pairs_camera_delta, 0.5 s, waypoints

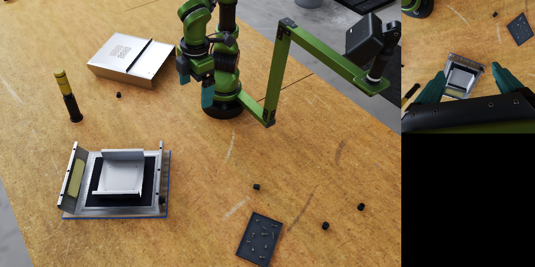R -12 -111 944, 0 66 76, 56 63 -55, 94. Camera 997, -1 -66 -75

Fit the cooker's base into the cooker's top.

position x=-17 y=-10 z=+15 rotation rx=+0.7 ry=-0.8 rz=-1.6
